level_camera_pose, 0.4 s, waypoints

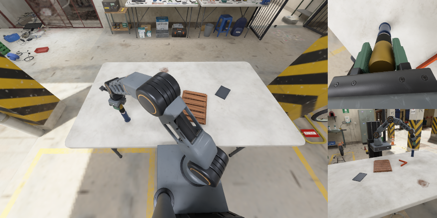R -292 575 409, -25 97 7, 26 0 96, 37. Base. Camera 773, 0 83 55, 100 0 0
R427644352475597507526500596037 B500500500

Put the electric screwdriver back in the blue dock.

R427644352475597507526500596062
